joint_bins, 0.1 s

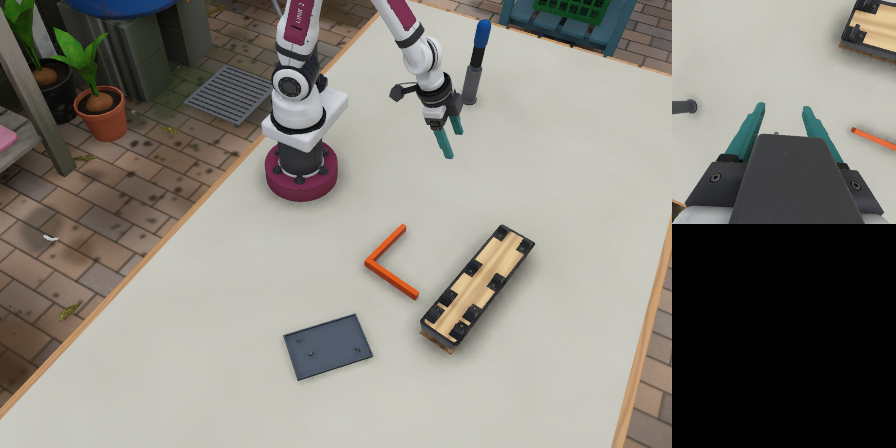R joints -15 5 139 27 20 -23, 311 122 914, 31 24 -92, 9 -97 -23, 55. Camera 539 -804 1764, -31 55 -78, 87 49 1

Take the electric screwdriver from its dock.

115 128 129 148 124 100 175
